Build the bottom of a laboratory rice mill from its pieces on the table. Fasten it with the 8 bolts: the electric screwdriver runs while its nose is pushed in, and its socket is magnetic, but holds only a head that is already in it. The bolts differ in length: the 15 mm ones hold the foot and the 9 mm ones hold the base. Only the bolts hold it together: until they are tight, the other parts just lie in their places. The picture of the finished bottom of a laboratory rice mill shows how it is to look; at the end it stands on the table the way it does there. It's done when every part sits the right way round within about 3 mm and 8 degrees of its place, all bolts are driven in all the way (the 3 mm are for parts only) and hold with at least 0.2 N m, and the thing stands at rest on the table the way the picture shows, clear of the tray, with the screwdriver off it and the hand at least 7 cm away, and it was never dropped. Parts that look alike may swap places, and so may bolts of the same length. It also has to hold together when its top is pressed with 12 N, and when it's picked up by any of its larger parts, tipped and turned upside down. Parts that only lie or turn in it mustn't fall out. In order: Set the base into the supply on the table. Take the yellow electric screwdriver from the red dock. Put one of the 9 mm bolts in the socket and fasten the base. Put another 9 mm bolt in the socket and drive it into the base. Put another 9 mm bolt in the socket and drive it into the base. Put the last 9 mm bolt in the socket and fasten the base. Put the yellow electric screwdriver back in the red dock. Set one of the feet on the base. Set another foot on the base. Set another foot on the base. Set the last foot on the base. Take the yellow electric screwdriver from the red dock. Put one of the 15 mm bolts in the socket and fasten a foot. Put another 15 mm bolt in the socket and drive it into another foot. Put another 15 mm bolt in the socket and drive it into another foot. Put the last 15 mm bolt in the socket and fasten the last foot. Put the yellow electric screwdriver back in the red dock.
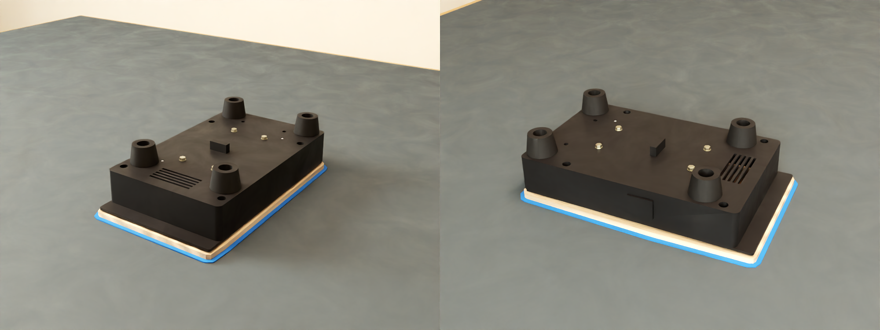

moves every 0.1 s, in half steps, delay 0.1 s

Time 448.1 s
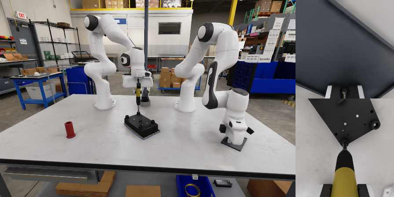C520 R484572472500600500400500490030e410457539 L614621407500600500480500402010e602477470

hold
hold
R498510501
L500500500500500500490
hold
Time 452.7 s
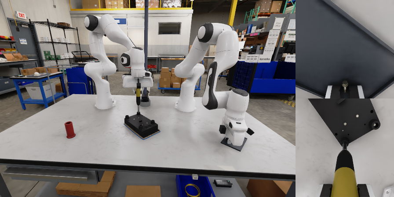C520 R484572472500600500400500490030e410457539 L612621406500600500480500402010e601478469

hold
L500500500
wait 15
L502500499500496500500
L503500497500494500500
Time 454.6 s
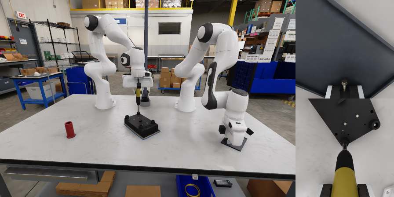C520 R484572472500600500400500490030e410457539 L612622406500600500480500402010e601478469

hold
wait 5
L500500500500500500490
hold
hold
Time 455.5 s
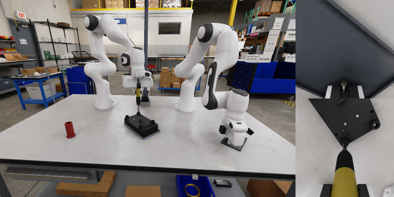C520 R484572472500600500400500490030e410457539 L612622405500600500483500401010e601478469

hold
hold
hold
hold
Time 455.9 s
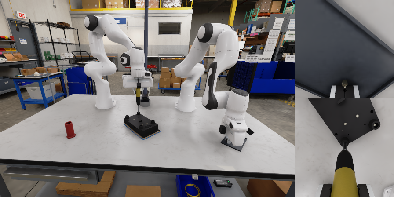C520 R484572472500600500400500490030e410457539 L612622405500600500483500401001e601478469

hold
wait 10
R500508503 L500496500
R500504503 L498490501500496500500
R500498503 L497478500500488500500
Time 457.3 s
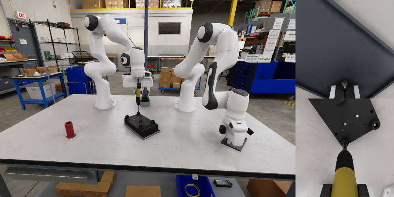C520 R484572472500600500400500490030e410457539 L612621405500600500483500401002e601478469

R498490501 L492468499500478500500
R500476500 L485456497500462500500
R502462493 L476446496501450502500
R510446484 L462440495502436506500
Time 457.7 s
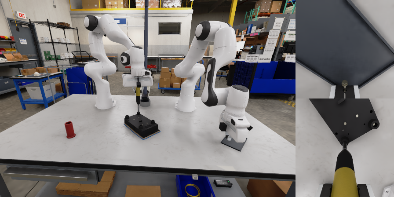C520 R484569472500600500400500490030e409457540 L611615405500600500500500400002e598474473

R515440474 L451442497503426510500
R521438457 L439446496507422518500
R528440440 L434452495510422525500
R535446424 L425460494517422533500
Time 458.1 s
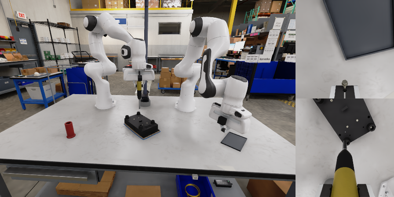C520 R487558466500600499400500490030e408457541 L601603404492600500550504414002e592467482

R542454416 L421468495522422539500
R545468413 L417474494529424544500
R548476414 L414480493533424546500
R549484415 L408486493540428545500
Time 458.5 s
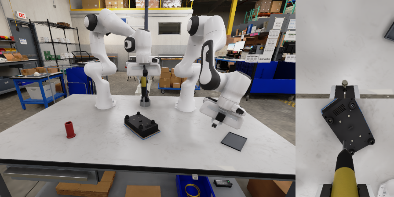C520 R495548449500600500400500490030e415458529 L585596404466594503585532458002e590465485

R549486415 L408488496544432544500
R548488416 L409488497551436543500
R548488414 L412488500556438542500
R549492412 L412494500561444543500
